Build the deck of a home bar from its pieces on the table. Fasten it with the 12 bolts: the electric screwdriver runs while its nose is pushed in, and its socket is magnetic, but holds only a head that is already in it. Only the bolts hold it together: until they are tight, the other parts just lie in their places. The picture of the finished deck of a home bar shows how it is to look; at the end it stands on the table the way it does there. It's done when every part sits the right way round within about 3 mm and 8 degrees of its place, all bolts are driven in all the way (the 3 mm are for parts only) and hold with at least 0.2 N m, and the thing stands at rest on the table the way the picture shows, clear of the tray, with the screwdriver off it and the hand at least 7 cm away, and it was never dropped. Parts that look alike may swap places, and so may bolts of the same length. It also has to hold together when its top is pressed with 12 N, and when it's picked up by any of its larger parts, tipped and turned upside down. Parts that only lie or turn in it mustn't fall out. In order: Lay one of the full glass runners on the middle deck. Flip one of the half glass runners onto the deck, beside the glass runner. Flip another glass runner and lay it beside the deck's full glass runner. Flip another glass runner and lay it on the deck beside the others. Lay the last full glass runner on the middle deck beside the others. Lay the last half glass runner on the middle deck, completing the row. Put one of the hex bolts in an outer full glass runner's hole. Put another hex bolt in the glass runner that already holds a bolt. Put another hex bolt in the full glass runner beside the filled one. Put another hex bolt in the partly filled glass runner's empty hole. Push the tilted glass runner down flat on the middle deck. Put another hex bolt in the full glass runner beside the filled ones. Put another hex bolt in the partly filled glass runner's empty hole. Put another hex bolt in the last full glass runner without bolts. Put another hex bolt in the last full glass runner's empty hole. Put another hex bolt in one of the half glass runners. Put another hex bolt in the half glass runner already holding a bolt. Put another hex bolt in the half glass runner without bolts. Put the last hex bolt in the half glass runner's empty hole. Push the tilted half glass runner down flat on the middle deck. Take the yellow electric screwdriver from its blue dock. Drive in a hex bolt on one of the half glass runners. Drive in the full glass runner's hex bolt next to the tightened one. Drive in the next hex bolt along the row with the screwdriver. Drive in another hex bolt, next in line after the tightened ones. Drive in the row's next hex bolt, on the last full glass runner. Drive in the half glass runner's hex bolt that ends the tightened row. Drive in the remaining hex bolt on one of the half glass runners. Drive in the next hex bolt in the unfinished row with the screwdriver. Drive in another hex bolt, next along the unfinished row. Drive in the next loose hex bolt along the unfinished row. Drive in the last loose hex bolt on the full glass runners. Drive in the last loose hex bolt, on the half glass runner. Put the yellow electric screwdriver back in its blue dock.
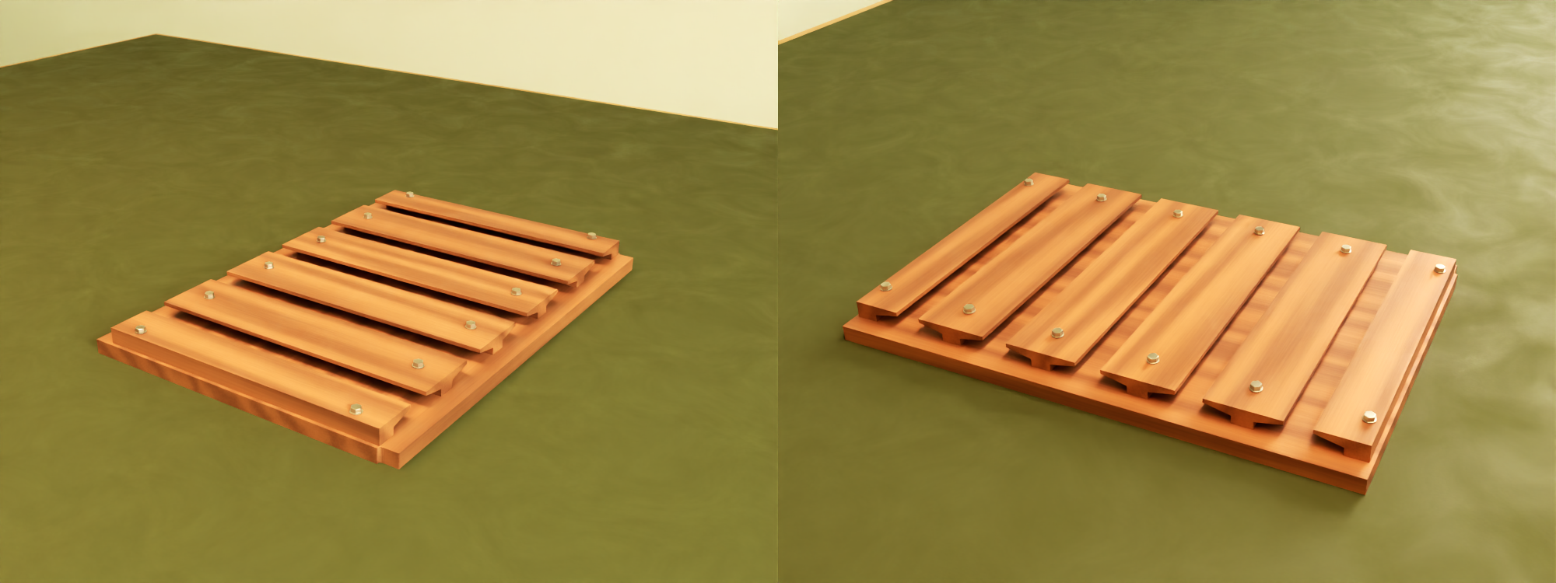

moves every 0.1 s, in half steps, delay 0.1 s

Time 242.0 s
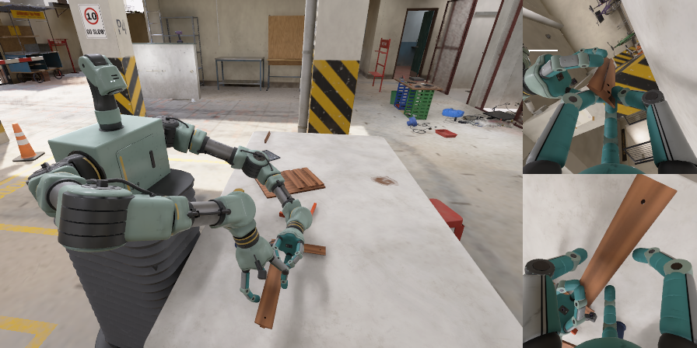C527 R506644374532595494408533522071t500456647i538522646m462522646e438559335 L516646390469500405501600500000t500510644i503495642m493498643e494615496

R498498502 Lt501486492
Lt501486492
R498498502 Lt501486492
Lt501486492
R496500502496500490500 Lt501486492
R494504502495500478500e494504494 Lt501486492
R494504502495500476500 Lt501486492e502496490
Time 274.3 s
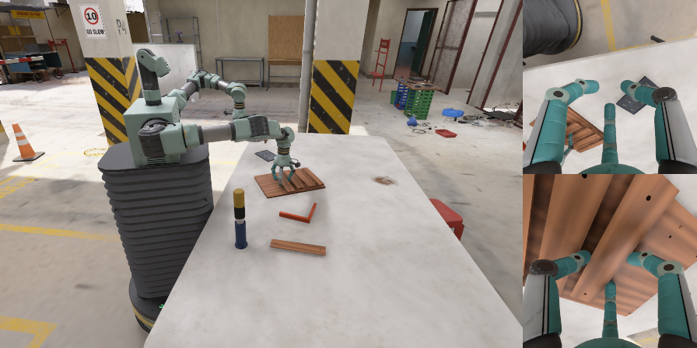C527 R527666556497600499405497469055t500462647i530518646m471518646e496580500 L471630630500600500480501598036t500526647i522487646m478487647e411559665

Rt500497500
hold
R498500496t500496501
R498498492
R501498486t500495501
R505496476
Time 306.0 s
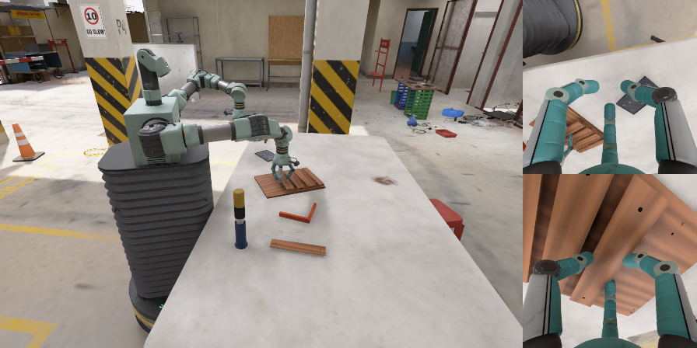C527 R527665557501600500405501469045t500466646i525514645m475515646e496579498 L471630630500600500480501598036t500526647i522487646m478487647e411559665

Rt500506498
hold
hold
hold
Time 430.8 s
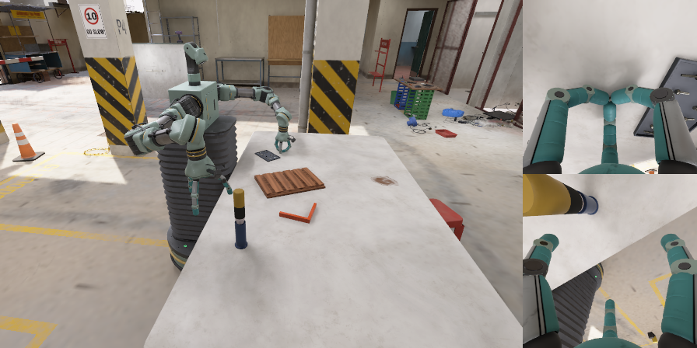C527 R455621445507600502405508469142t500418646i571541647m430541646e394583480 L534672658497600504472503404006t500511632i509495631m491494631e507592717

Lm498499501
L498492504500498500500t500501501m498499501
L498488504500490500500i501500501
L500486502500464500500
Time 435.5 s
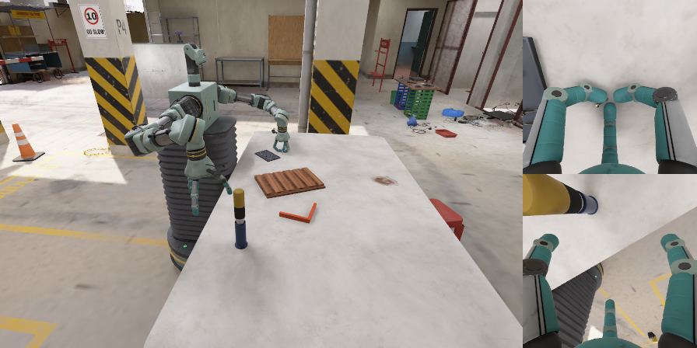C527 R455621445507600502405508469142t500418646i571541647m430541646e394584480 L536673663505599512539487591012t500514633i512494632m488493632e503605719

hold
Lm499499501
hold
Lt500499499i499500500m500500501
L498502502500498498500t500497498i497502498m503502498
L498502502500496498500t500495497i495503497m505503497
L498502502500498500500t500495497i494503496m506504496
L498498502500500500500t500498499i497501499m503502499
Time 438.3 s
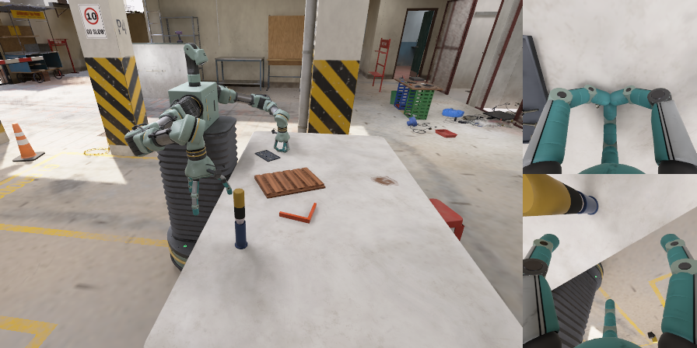C527 R455621445507600502405508469142t500419646i570541647m430541646e394584480 L536673663505599512537487592000t500508631i507496631m493496631e503605719

R514498545504508500500t500505500i496497500m504497500 L498488502
R525498567506510502500t500506500i494497500m505497500 L498476502
R539496592508514502500t500507501i495497501m504497501 L502456498492500502500
R548496612510518502500t500503502i495498502m505497502 L506442494482502507500m503502498
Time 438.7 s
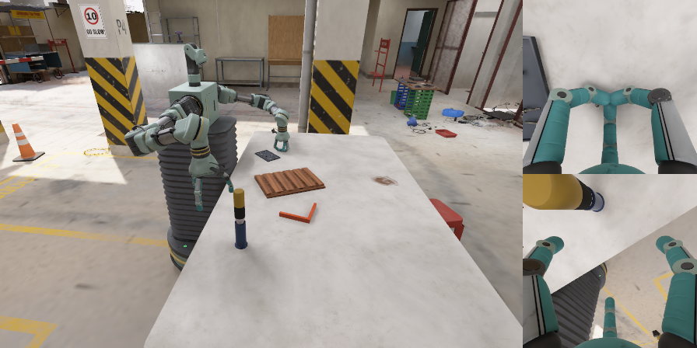C527 R457621451507600503404507473133t500426646i565537647m435537647e394584480 L536671663505599512537487592000t500508631i507496631m493496631e503605719

R553498624512522502500t500506502i491495503m510494503 L511434484463502517500
R555500630514524503500t500506501i490494502m511494502 L517434475443504526500
R555502632514524505500 L525442467423506535500i497501498
R553502636516524505500t500504500i495497500m505497500 L532452459404508540500
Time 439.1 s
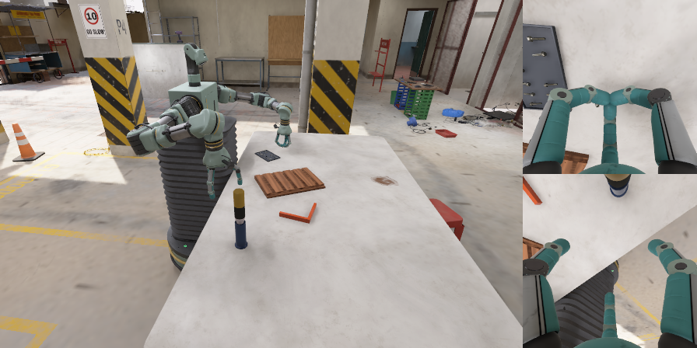C527 R466621469506600508402507484114t500433648i556532649m445532649e396583480 L537662660496600494538507592000t500508631i507496631m493496631e502603722

R551502636516524505500t500504500i496498500m504498500 L534462457400506542500
R551500636514524503500t500505500i496498500m504498500 L532470459404506540500
R553500636514524503500t500505499i495497499m505497499 L525478465421504533500
R553502636514524503500t500506499i495497499m505497499 L519484473439502524500
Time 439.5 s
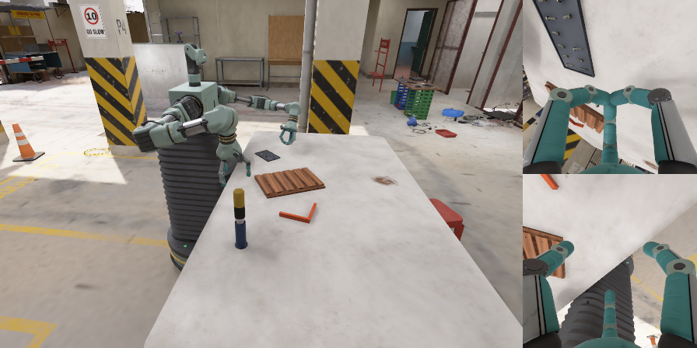C527 R474622489505599514400505497103t500438648i551530649m450529649e402581479 L542657652474582449534558574000t500508631i507496631m493496631e499609724

R555502634514524503500t500506499i495497498m506497498e568466501 L511488482459502514500
R555502632516524503500t500507499i494496498m506496498 L504492492478500507500
R555502630516524503500t500508499i493496498m507496498
R555504630516524503500t500510499i492495498m508495498
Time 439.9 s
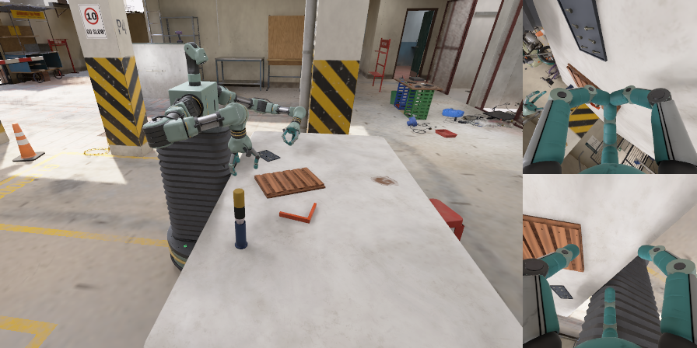C527 R483623510505598520400503509086t500446647i544525647m457525647e411576479 L544654649467566432529575559000t500508631i507496631m493496631e500613720

R555504632514524503500t500509499i492496499m508496499e592470513
R555506632514524503500t500511499i490494499m510494499
R553504634514524503500t500510499i491495499m509495499
R553502634514524503500t500509498i492495499m508495498
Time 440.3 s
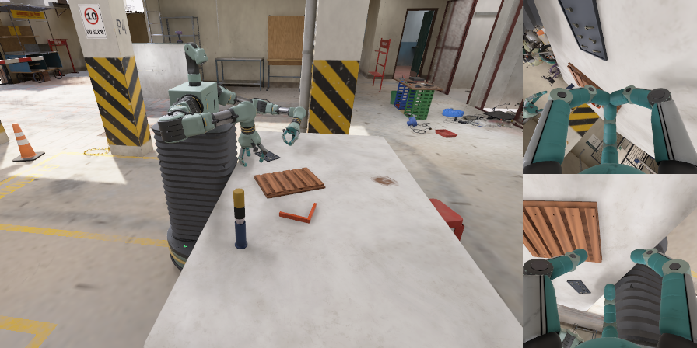C527 R492624529506596526402500521062t500459646i533519646m467519646e424572480 L544655649467566432529576559000t500508631i507496631m493496631e499614720

R553502636514524503500
R555504636514524503500t500504498i496498499m504498498
R553504636514524505500m502499498
R553504632514524503500i498499499e608494548
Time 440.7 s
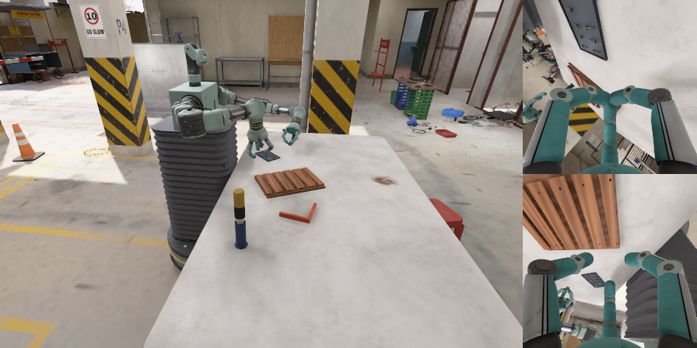C527 R500625550508595531406497533047t500466643i527516645m474515643e440569485 L544654649467566432529576559000t500508631i507496631m493496631e499614720

R553504630514524503500t500501499i499499499
R553504630514524503500t500501499i499499499m500500499
R553506634516524503500i499500499
R555506638516524503500t500500499i500500499m501500499
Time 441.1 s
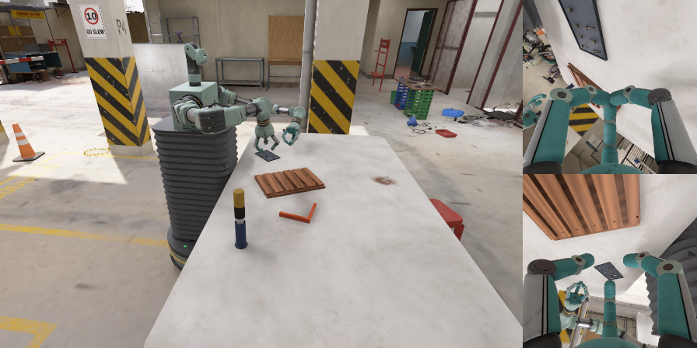C527 R509626569510593536411492544044t500468642i525515643m475515642e456569492 L544655649467566432529575559000t500508631i507496631m493496631e499614720

R557506638516524503500t500500499i500500499
R557504638514524503500i500500499m500500499e601512588
R557502636514524503500t500501498i499500498m501499498
R555502634514524503500
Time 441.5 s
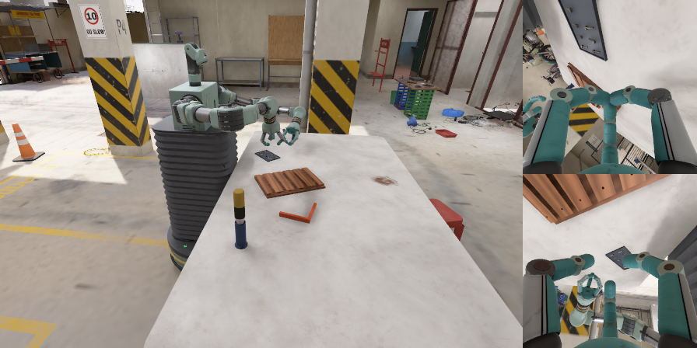C527 R518627590513590541417487555043t500468641i525514642m476514641e472571504 L544655649467566432529576559000t500508631i507496631m493496631e499614720

R555502632514524503500
R553504632514524503500i500500499m500500499
R553504632514524503500t500500499
R553502632514524503500
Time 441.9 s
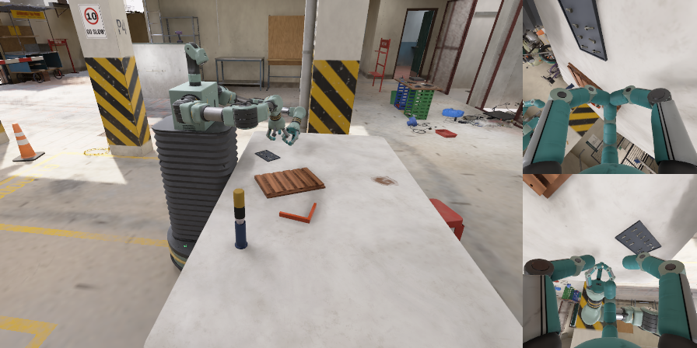C527 R527628610517587545425482564041t500469639i524514640m477514639e485573518 L544655649467566432529576559000t500508631i507496631m493496631e499613720

R553502630514524503500t500501499i500500499m500500499e558520612
R553502630514524503500
R551508622512522502500t500501499i500499499m500500499
R548514614512520502500t500501498i500499498m501500498
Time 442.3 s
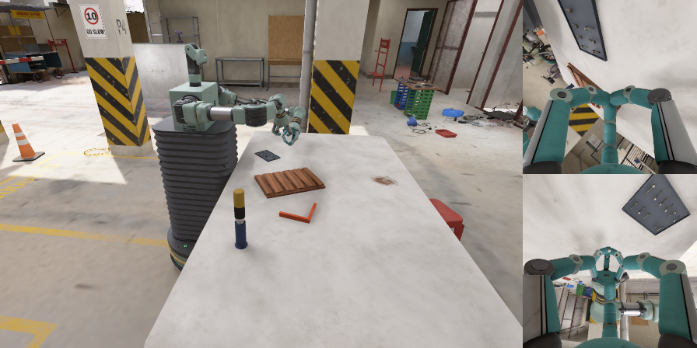C527 R536629631521585549434476571040t500470638i524514639m477514638e494576535 L544655649467566432529576559000t500508631i507496631m493496631e499614720

R540522596510516500500t500501498i499499498m501499498
R533530577t500502497i496498492m504498492
R524530555504506500500t500505493i496498491m504498492
R515528537t500509494i494496492m507496494
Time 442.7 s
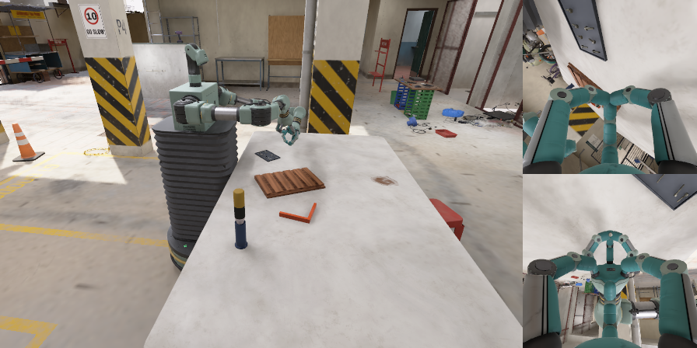C527 R542632646524583551440472575034t500472635i521512634m480512633e499580550 L544655649467565432529576559000t500508631i507496631m493496631e499614720

R507518520t500512495i492495496m508495497
Rt500509499i493496499m507496499
hold
hold
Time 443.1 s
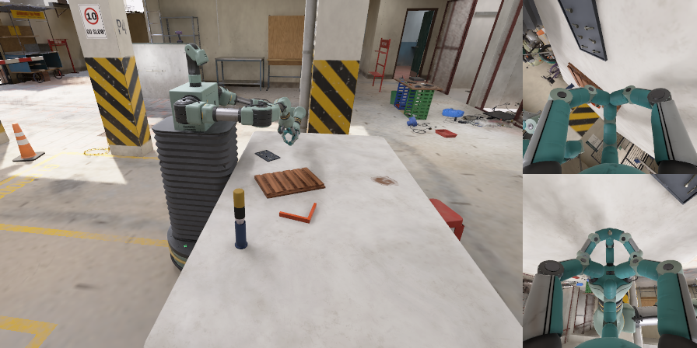C527 R544635649525582551441471575014t500484630i513507629m488507628e500583555 L544655649467565432529576559000t500508631i507496631m493496631e499614720

R498498498t500502500i498499500m502499500
Rt500503500i498499500m502498500
Ri498499500m503498500
Rt500503500i497499500m503498500
Ri497498500m503498500
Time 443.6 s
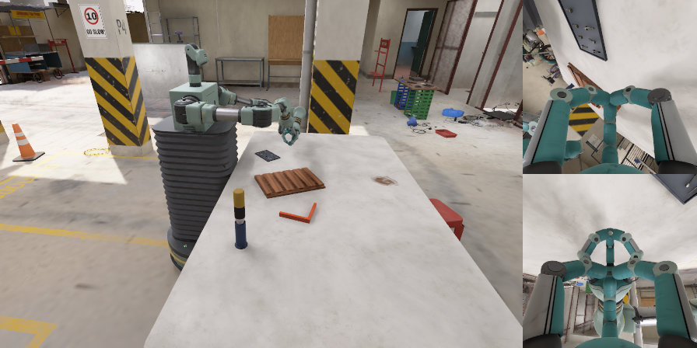C527 R544636649525582551441471575008t500487630i511506629m490505628e500583555 L544655649467565432529576559000t500508631i507496631m493496631e499614720

Rt500497503i503502504m496503504
Rm495503504
Rt500497502
hold
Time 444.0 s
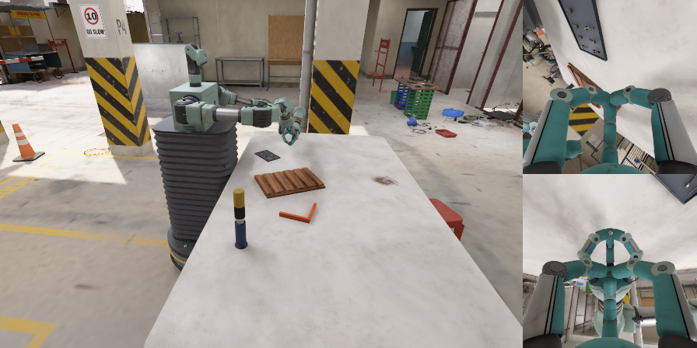C527 R544636649525582551440471575010t500486632i511507632m489506631e500583555 L544655649467565432529576559000t500508631i507496631m493496631e499614720

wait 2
R496500496
R492510492
R489524486
R485542479500502498500
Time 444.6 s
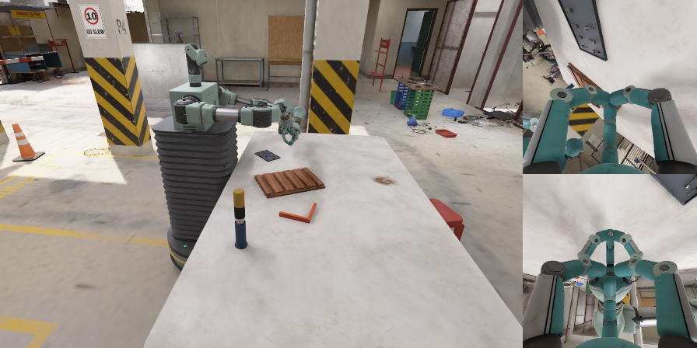C527 R544636649525582551440471575013t500485633i513508633m487507632e500583555 L544655649467565432529576559000t500508631i507496631m493496631e499614720

R485554477
R487558485
R492554494
R498544502
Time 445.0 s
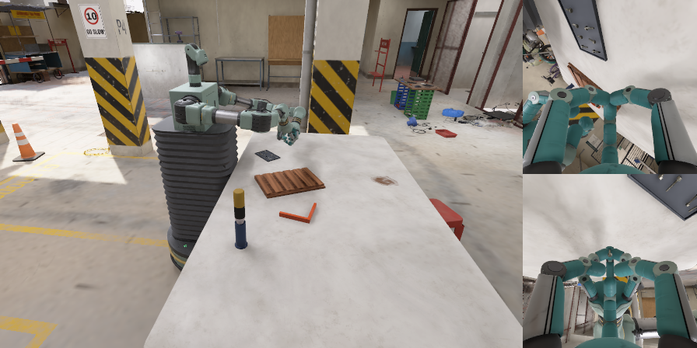C527 R542644646526582551441472576013t500485633i513508633m487507632e499588552 L544655649467565432529576559000t500508631i507496631m493496631e499614720

R502534508
R502522508
R502514508
R500506504
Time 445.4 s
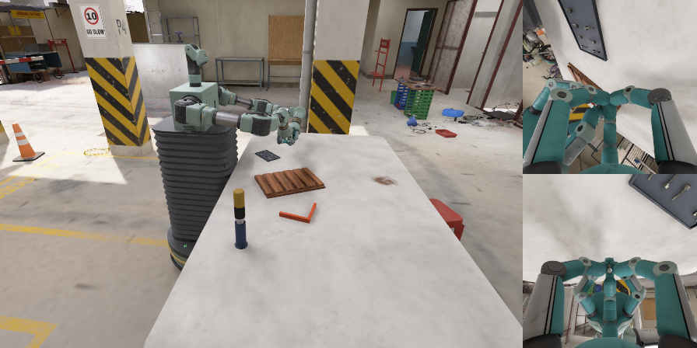C527 R543650647526582551441472576013t500485633i513508633m487507632e499593553 L544655649467565432529576559000t500508631i507496631m493496631e499614720

hold
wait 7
R498498500
R500500502
R502504504502498500500
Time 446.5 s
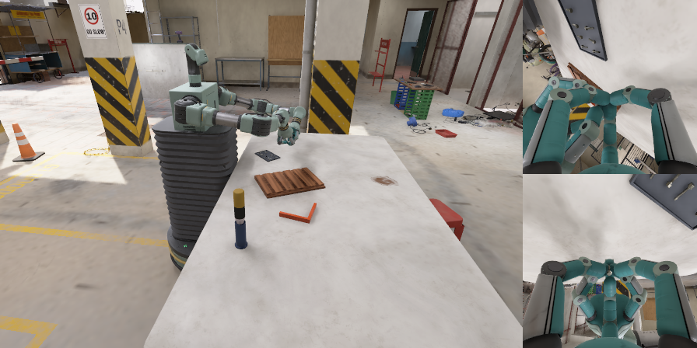C527 R543651648526582551441472576013t500485633i513508633m487507632e499593554 L544655649467565432529576559000t500508631i507496631m493496631e499614720

hold
hold
hold
hold
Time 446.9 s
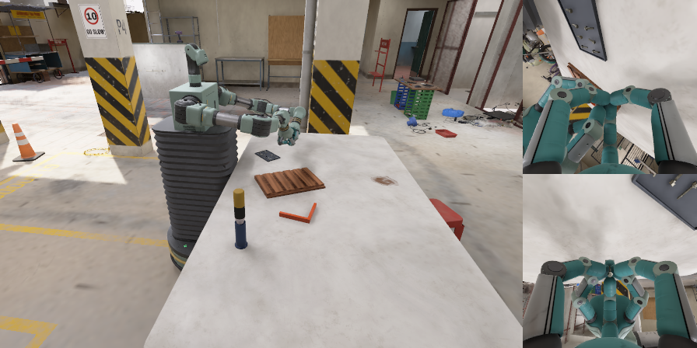C527 R544652648525582551440471575013t500485633i513507633m487507632e499594555 L544655649467565432529576559000t500508631i507497631m493496631e499614720

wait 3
Rt500502500i498499500m502499500
Rt500502499i497499499m502499499
Rt500505497i494497496m505497496
Rt500507496i491495494m508495494
Rt500505497i494497496m506497496
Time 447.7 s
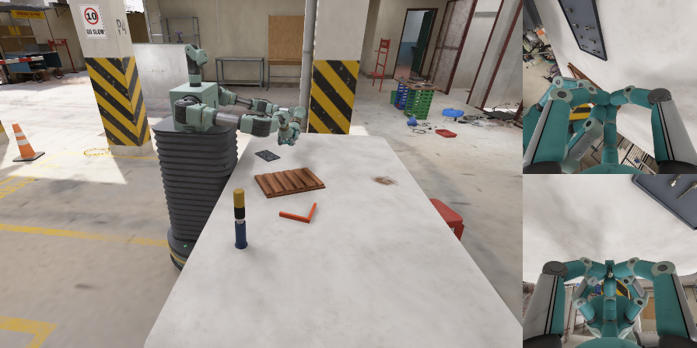C527 R544652648525582552440471575008t500487631i510506631m489506631e499594554 L544655649467565432529576559000t500508631i507497631m493496631e499614720

Ri495497497m505497497
hold
hold
Rt500504499m505497498
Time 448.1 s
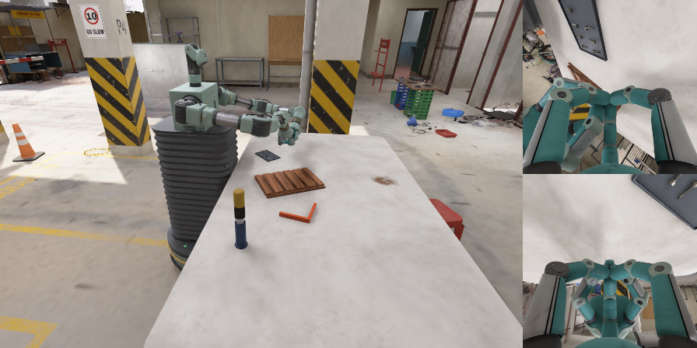C527 R544652648525582552440471575002t500490630i507504629m492505629e499595555 L544655649467565432529576559000t500508631i507497631m493496631e499614720

Rt500502500i498500500m503499499
Rt500500501i500501501m501499500
hold
Ri499501500
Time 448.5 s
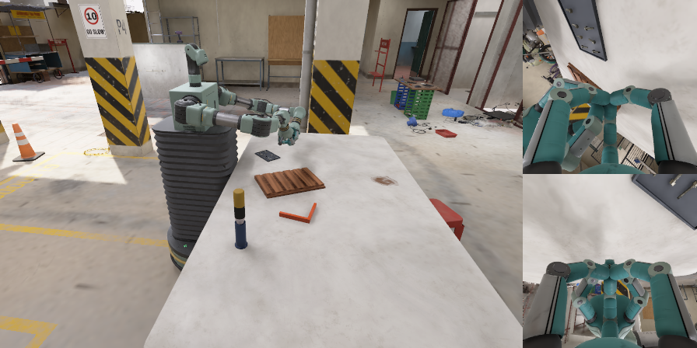C527 R544652648525582552440471575001t500491630i507504630m493505630e499594555 L544655649467565432529576559000t500508632i507497631m493496631e499614720

Rt500501500i498500500m502498499
hold
hold
Rt500502500m503498498
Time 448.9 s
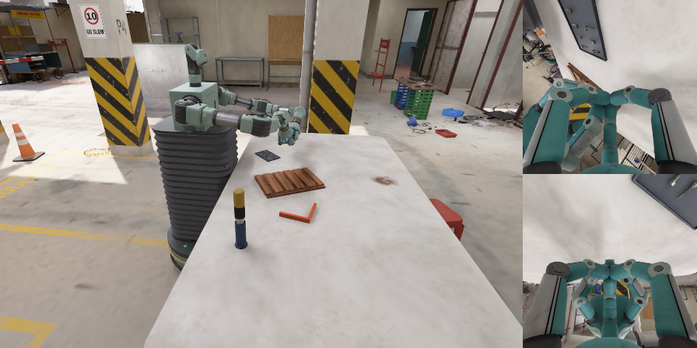C527 R544652648525582552440471575001t500491631i507504630m493504630e499594555 L544655649467565432529576559000t500508632i507497631m493497631e499614720

hold
hold
hold
hold
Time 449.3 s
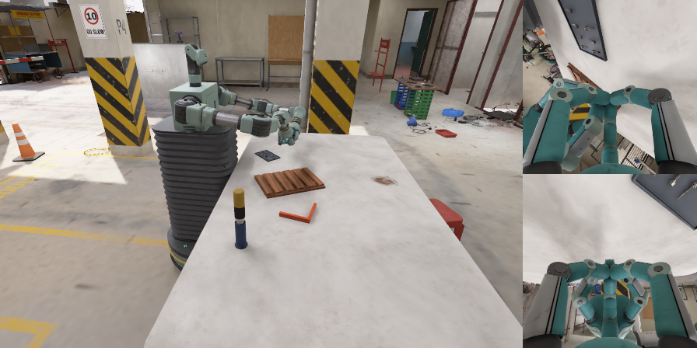C527 R544652648525582552440471575001t500491631i507504631m493504631e499594555 L544655649467565432529576559000t500508632i507497631m493497631e499614720

hold
hold
Rm504497497
Ri498500500
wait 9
Rt500501500
hold
Lt500498499
Lt500499499i499500499m501500499
Lt500501500i501500500m499500500
Lt500502500i502499500m498499500
Lt500502500
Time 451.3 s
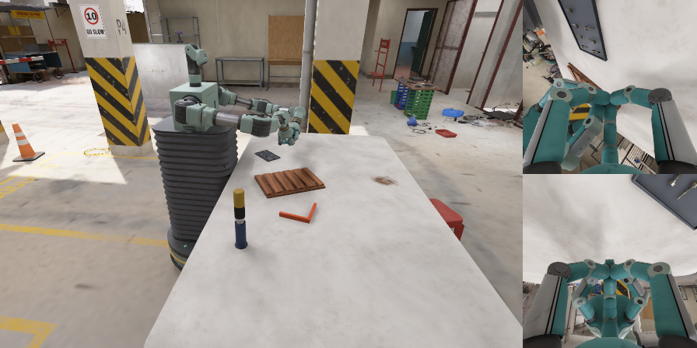C527 R544652648525582552440471575001t500491631i507504631m493504631e499594555 L544655649467565432529576559001t500509632i508496631m493496631e499614720

Ri498501500
hold
Ri498500500m505497496
L498500500t500502500i502498500m498498500
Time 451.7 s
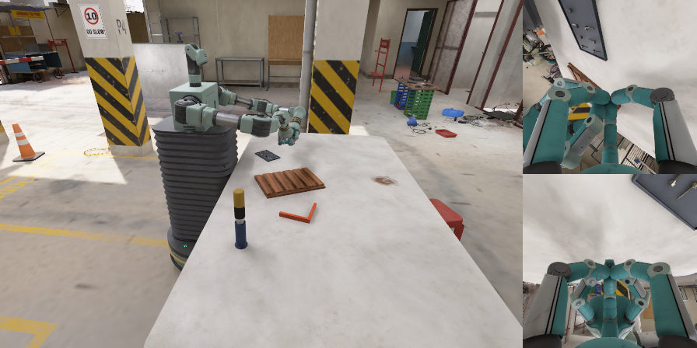C527 R544652648525582552440471575001t500491632i507504631m493504631e499595555 L544655649467565432529576559004t500511632i509496631m491496631e499614720

L498502500m497498501
R496496498 L500504502t500502500i502498501
R496494496t500502499 L500506504i502498501m499499500
R494490494m504498497 L500506506
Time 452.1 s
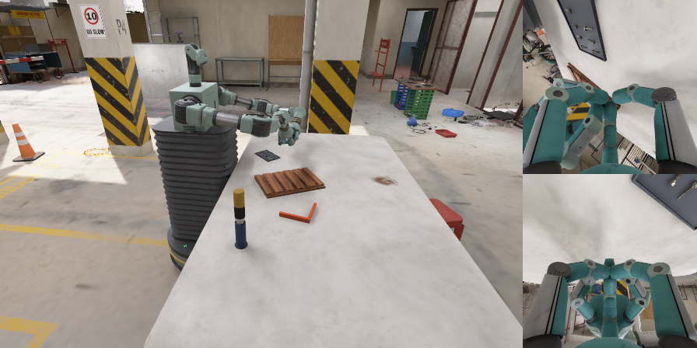C527 R544652648525582552440471575001t500491632i507505632m494504631e499594555 L544655649467565432529576559009t500513632i511495631m489494632e499614720

R494484492 L502502512
R492480490 L505496518t500501501m499499501
R492482488 L499492516502506496500i500500501
R494486488 L490494506506516490500
